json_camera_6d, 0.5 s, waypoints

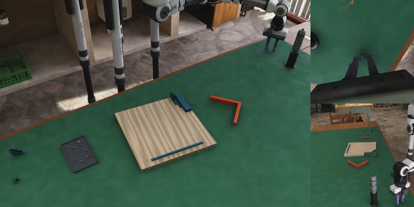R 614 -294 1633, 0 74 67, -86 -34 37, 26. Base. Camera 896, 0 -74 -67
{"arm": {"position": [0.614, -0.294, 1.633], "rotation": [-0.505, 0.581, -0.639, -0.863, -0.342, 0.371], "gripper": 0.026}, "base": [0.000, 0.000, 0.000]}

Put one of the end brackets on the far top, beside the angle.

{"arm": {"position": [0.614, -0.294, 1.633], "rotation": [-0.503, 0.581, -0.640, -0.864, -0.341, 0.370], "gripper": 0.014}, "base": [0.000, 0.000, 0.000]}
